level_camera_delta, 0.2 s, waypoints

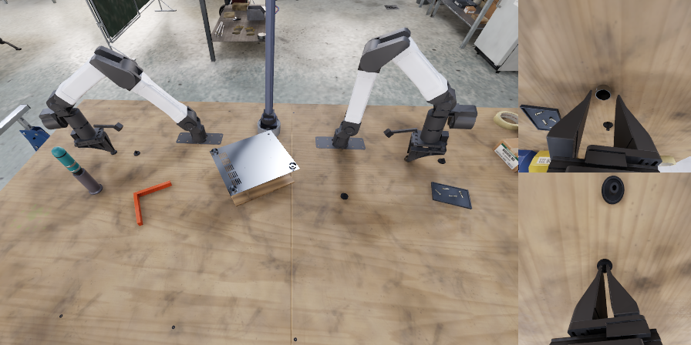R -641 699 700, 2 100 -3, 21 -3 -98, 7. L 549 694 624, 20 98 -8, 38 0 92, 42. Camera 719, -3 78 62, 100 4 0

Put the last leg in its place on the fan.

R500500500500499500495 L500504500500500500500
